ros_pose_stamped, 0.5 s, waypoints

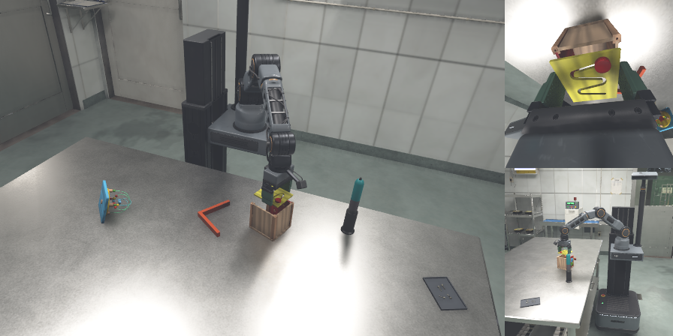R 338 -494 150, 0 -1 -100, -34 -94 1, 87. Base. Camera 568 -1441 872, -27 80 -54, 94 35 5
pose: {position: {x: 0.3382, y: -0.4938, z: 0.1500}, orientation: {x: 0.985, y: -0.172, z: 0.002, w: 0.005}}
gripper: {position: 0.0874}
base: {forward: 0.0000, left: 0.0000, turn_left: 0.000}

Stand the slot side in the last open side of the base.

pose: {position: {x: 0.3377, y: -0.4936, z: 0.1231}, orientation: {x: 0.985, y: -0.172, z: 0.001, w: 0.004}}
gripper: {position: 0.0775}
